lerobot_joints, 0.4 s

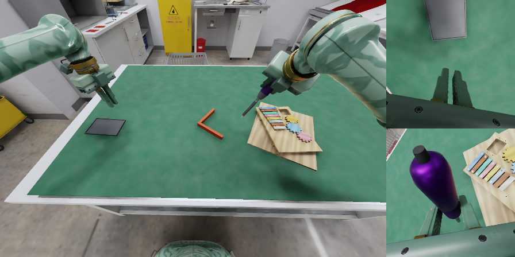R joints 88 49 -53 118 97 -124 -46, 598 -254 217, 62 -7 -78, -49 -81 -32, 30. L joints 112 46 -92 74 140 -114 132, 607 308 145, -6 -14 -99, 91 -41 0, 9. Torso joints 186. Base. Head 0 50. Camera 215 0 454, 65 0 -76, 0 -100 0
{"right_j1.pos": 88.2, "right_j2.pos": 49.2, "right_j3.pos": -52.9, "right_j4.pos": 118.5, "right_j5.pos": 96.7, "right_j6.pos": -124.0, "right_j7.pos": -45.6, "right_grip.pos": 28, "left_j1.pos": 112.3, "left_j2.pos": 46.4, "left_j3.pos": -91.7, "left_j4.pos": 74.5, "left_j5.pos": 140.4, "left_j6.pos": -114.2, "left_j7.pos": 132.3, "left_grip.pos": 8, "t1.pos": 186.3, "forward.pos": 0.0, "left.pos": 0.0, "turn_left.pos": 0.0, "pan.pos": 0.0, "tilt.pos": 49.7}

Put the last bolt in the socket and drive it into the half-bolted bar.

{"right_j1.pos": 79.9, "right_j2.pos": 60.2, "right_j3.pos": -44.8, "right_j4.pos": 117.0, "right_j5.pos": 83.8, "right_j6.pos": -111.2, "right_j7.pos": -81.4, "right_grip.pos": 0, "left_j1.pos": 112.3, "left_j2.pos": 46.5, "left_j3.pos": -91.7, "left_j4.pos": 74.5, "left_j5.pos": 140.5, "left_j6.pos": -114.2, "left_j7.pos": 132.3, "left_grip.pos": 9, "t1.pos": 186.4, "forward.pos": -0.1, "left.pos": 0.0, "turn_left.pos": 0.0, "pan.pos": 0.1, "tilt.pos": 49.7}
